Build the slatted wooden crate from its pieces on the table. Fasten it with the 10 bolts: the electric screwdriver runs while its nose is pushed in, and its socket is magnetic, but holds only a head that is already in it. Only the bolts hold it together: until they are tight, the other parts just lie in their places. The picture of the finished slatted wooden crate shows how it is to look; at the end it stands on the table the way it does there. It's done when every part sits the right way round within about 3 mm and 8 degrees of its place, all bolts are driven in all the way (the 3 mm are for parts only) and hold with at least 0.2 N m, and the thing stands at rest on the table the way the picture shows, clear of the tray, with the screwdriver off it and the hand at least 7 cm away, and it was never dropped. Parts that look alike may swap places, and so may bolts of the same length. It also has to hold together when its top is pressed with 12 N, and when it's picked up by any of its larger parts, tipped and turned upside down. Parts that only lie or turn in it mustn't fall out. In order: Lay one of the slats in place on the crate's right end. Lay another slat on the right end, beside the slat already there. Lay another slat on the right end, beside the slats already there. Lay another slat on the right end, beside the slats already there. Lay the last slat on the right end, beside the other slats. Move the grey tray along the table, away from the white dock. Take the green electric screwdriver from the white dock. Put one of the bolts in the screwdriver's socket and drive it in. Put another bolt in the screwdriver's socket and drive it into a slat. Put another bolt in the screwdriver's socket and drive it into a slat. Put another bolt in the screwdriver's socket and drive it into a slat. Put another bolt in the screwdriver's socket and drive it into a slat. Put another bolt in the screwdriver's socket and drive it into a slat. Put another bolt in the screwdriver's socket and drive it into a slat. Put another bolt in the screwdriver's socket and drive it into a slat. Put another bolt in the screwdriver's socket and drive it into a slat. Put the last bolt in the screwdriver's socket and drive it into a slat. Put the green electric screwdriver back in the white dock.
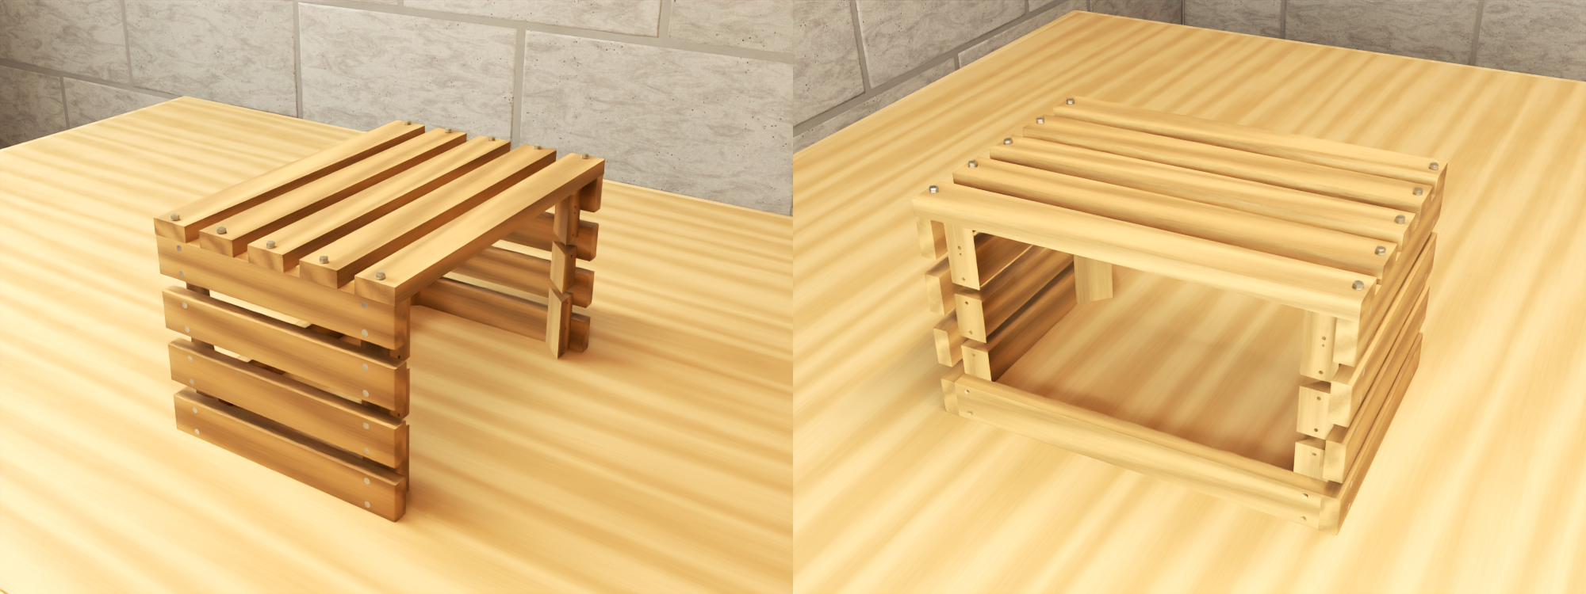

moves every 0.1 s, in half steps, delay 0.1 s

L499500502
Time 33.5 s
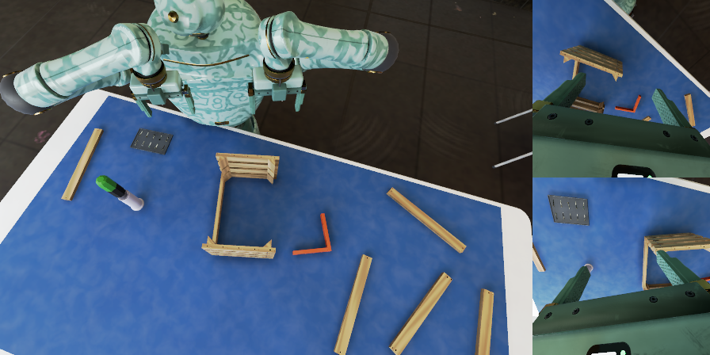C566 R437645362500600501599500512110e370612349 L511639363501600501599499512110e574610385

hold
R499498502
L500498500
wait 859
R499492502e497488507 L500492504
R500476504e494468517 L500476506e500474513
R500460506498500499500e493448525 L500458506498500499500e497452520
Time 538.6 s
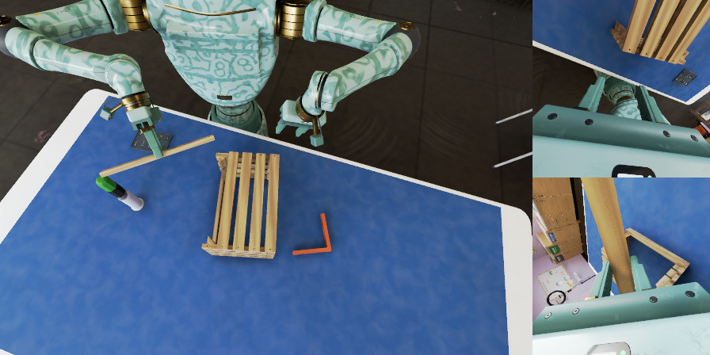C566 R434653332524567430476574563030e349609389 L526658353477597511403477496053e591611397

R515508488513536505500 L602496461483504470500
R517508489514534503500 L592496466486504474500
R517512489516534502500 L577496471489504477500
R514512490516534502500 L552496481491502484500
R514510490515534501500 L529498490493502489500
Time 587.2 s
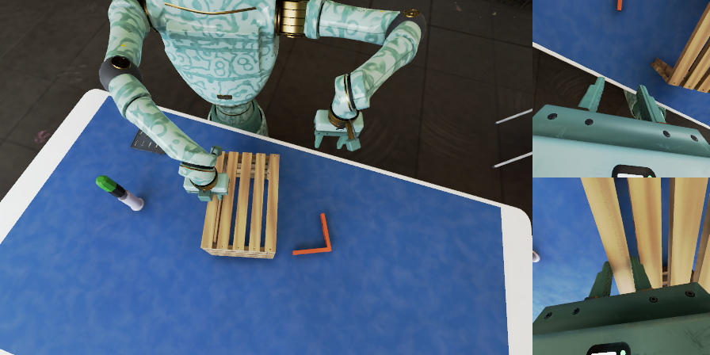C566 R465682313499600500600501497030e417616365 L550657344499600499400499502053e594608403

hold
hold
hold
R499496502
R499494502
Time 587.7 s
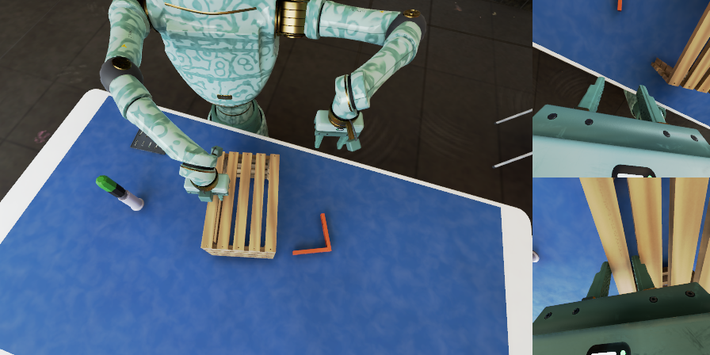C566 R465683312499600501600501497035e417616365 L550657344499600499400499502053e594608403

R499488502 L489502502500504500500
R499478502 L474504505500508500510
R495468502 L452506508500516500500
R489460507 L430508510500522500515
R472456513 L412512512500528500500
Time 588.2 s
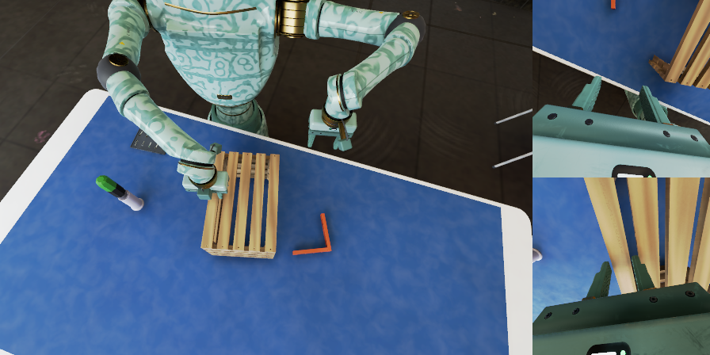C566 R465678313499600500600501497035e416613366 L544658344499600499400499508063e592607400

R453460519 L401514514500532500510
R430466527 L394514516499536502500
R413476534e401458512 L396512517499536502510
R402480538 L396512517499536502500e441490442
R402482540 L396514517500534500509
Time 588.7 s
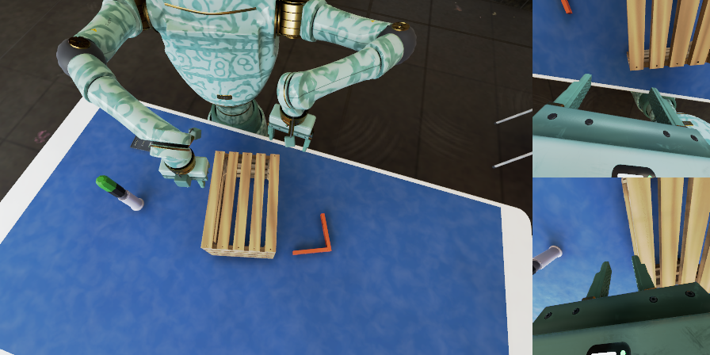C566 R448669320499600500600501497035e392601368 L515662349499600499408500540093e578605383

R402480540 L394512516499534502500
R399484541 L393514518501536503507
R400484540 L394516516501536503500
R402484540504500501500 L394516516499534502500
R402484540 L396516517499534502500
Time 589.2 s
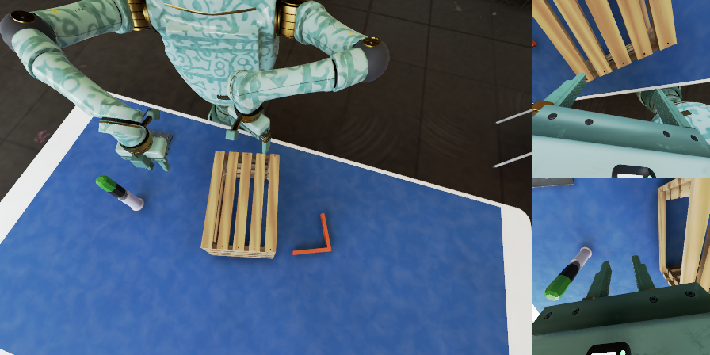C566 R422664330500600500600500497035e366596380 L487666353499600500426499567109e556605368

R400482540 L396516517499536502500
R400482540 L396514515500536500500
R399484541 L394514514499536502500
R399484541 L399514514499534502500
R402484540 L409512515499530502500
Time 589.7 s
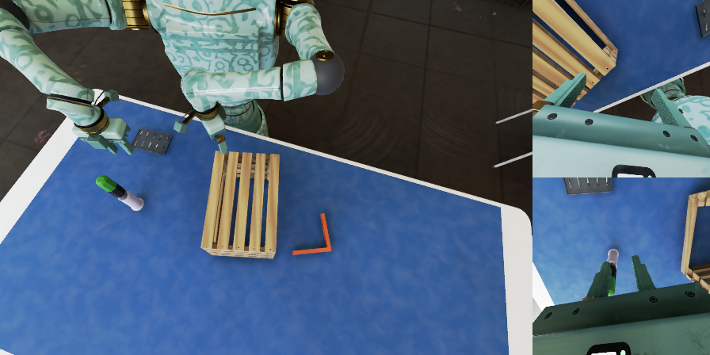C566 R398660340500600501600500497035e350597393 L461670358499600501449499586109e534606362

R409484539 L427508511497524501500
R419486534 L447506506497518501500
R437490526 L471502502499510502500
R457492518 L489500500
R477496511
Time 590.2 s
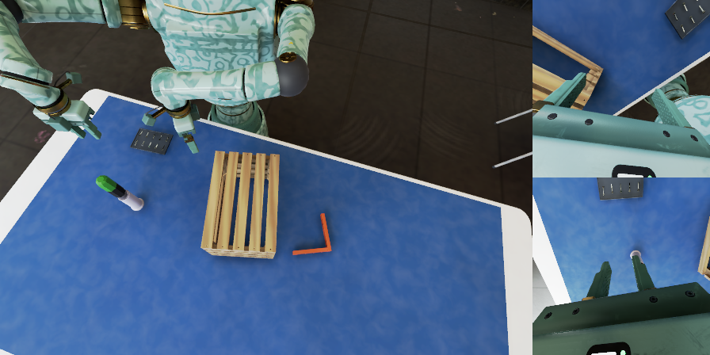C566 R375656349500600501600500497035e336603411 L444672361499600501467499595109e517607362

hold
hold
hold
hold
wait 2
B500500498
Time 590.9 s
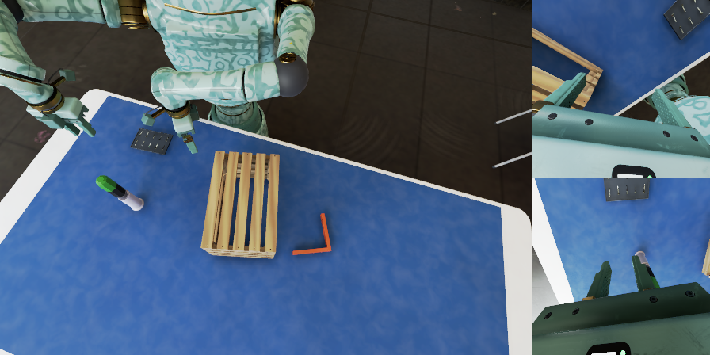C566 R373656350499600501600501497035e335603412 L444672360499600501467499595109e517607362

B500499490
B500497477
B501495463
B501493450
B500492440
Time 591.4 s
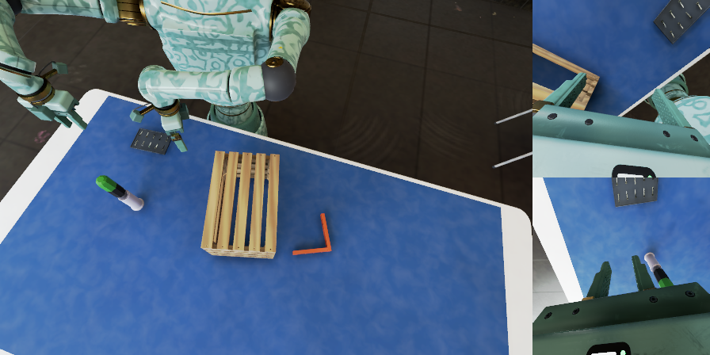C566 R363656358499600501599501489035e331603420 L434672362499600501475499597109e509607358

B500491432
B501490427
B501490426
B500490428
B500491433
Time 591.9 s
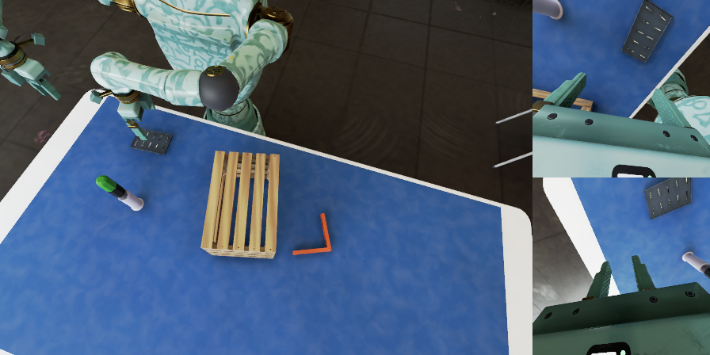C566 R335656388500600502593501463035e321603455 L405672374499600501501499600109e478607351

B500492442
B501494453
B501496466
B500497481
hold
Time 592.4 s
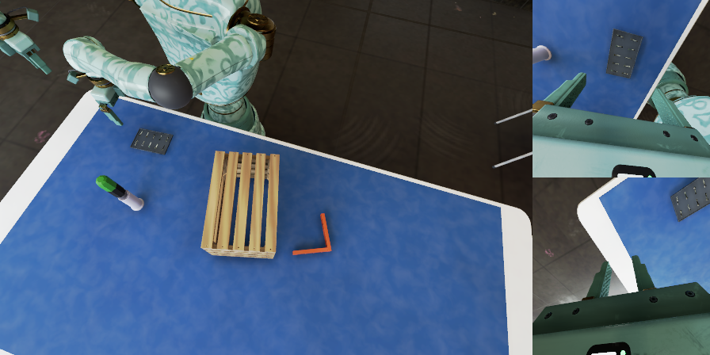C566 R320656413500600501585501447035e319603486 L387672387499600501519499598109e451607351

hold
hold
hold
hold
hold
hold
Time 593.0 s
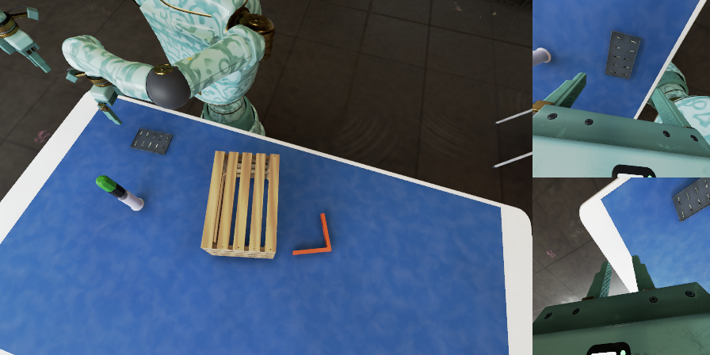C566 R320656414500600502585501447035e319603486 L387672387499600501519499598109e451607351

hold
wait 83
L502506501
L502518501
L500536500
L499558502
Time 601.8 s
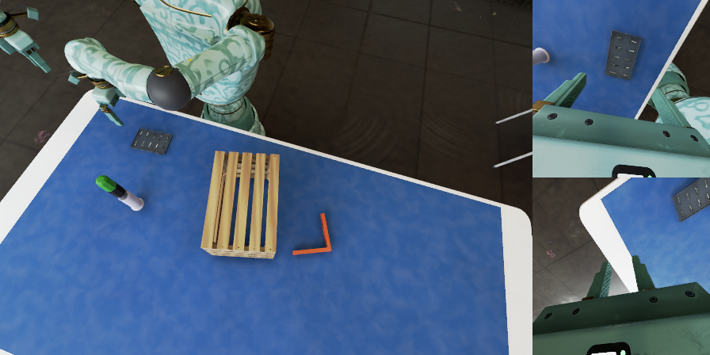C566 R321656414500600502585501447035e319603486 L387676387499600501519499598109e450610351

L500578500
L500592500
L499596502
L499596502
L499588502
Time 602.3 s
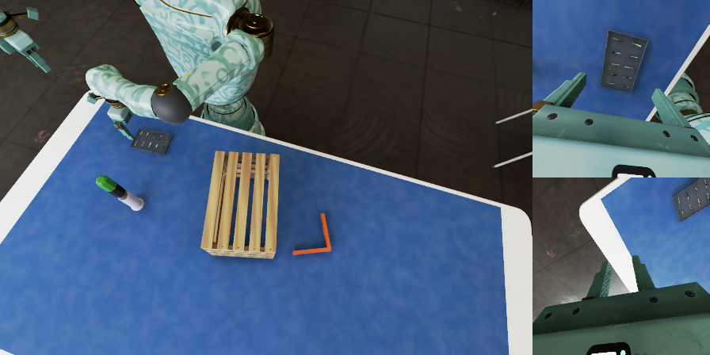C566 R320656414500600502585501447035e319603486 L386698387500600501519499598109e448621351

L502576501
L502560501499498502500
L502538501
L501520503500500500500
L502508501
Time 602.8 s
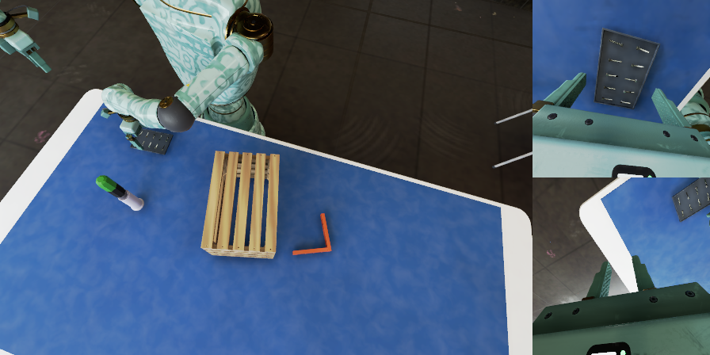C566 R320656414500600502585501447035e319603486 L387715387499600501519499598109e447633353

hold
hold
hold
hold
hold
L500498500
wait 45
L502502501
L502510501
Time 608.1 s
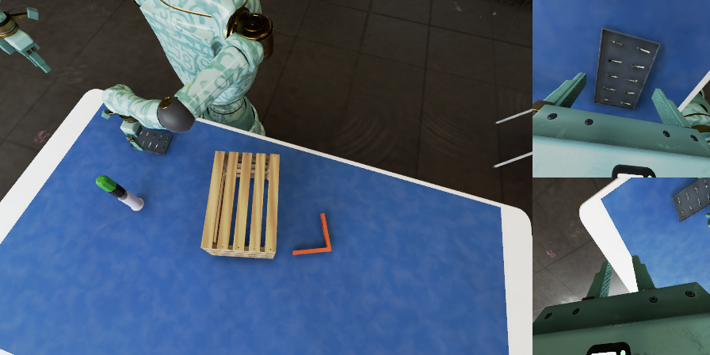C566 R320656414500600502585501447035e319603486 L387715387499600501519499598109e447634353

L502520501
L503528503
L503532503
L504530501
L502522501
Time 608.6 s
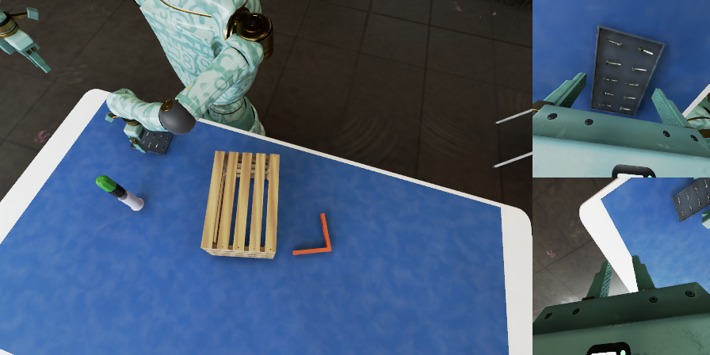C566 R320656414500600502585501447035e319603486 L387722387500600501519499598109e446638354

L502514501
L502508501
hold
hold
L500500500500502500460
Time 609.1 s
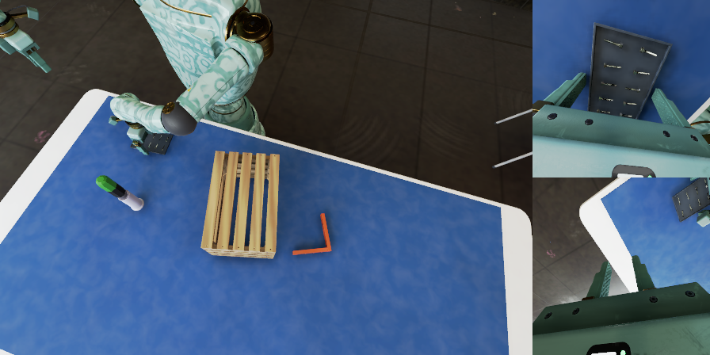C566 R320656414500600502585501447035e319603486 L387725387499600501519499598109e446640355

L500500500500502500460
L502500501500500500460
L501498503500500500490
L501498503500500500490
L501498503500500500490
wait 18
L501496503
L501494503
L502488501
L502480501
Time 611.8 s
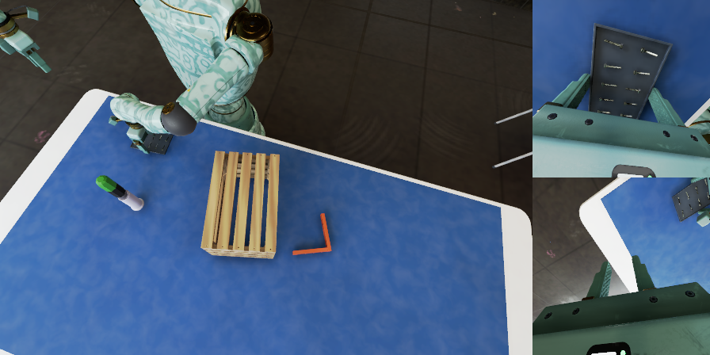C566 R320656413500600502585501447035e319603486 L387725387500600501519499598096e447640354

L500470500
L502460501
L506456496
L515454488
L530454477
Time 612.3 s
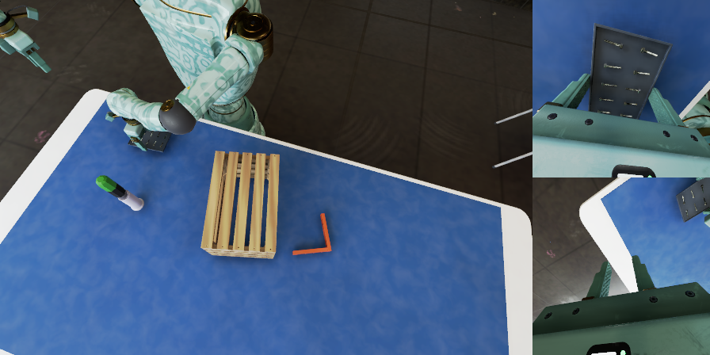C566 R320656414500600502585501447035e319603486 L388717387499600501519499598096e448634352

L540450466500502500500
L550448459
L557448457500502500500
L559448456500502500500
L559448456
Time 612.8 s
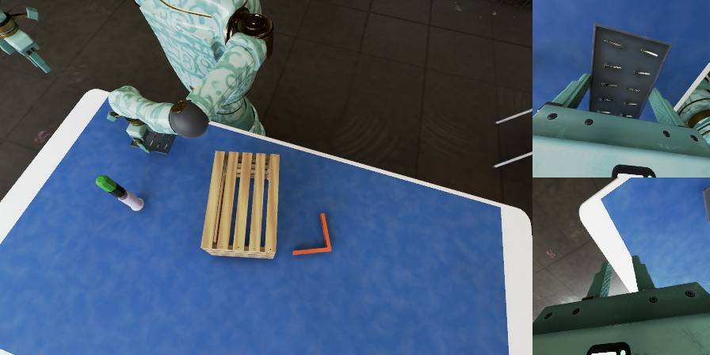C566 R320656413500600502585501447035e319603486 L399706378499600501521499598096e460626344

L559448456501502498500
L559448456
L557448455498502499500
L557448455498502499500
L558448453500502500500
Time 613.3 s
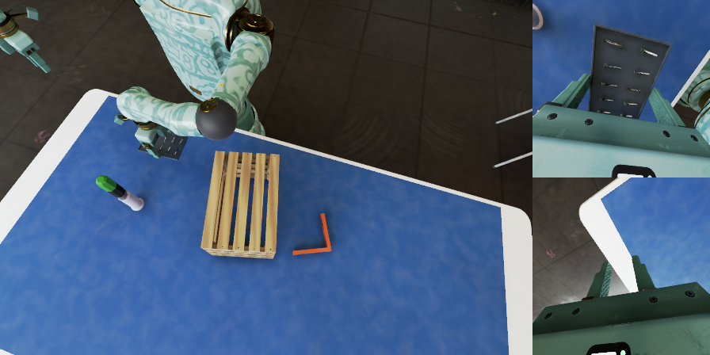C566 R320656413500600502585501447035e319603486 L416692364499600501523499597096e483613336

L560448454500502500500
L560446454500502500500
L559446456500502500500
L557450455500502500500
L560454454
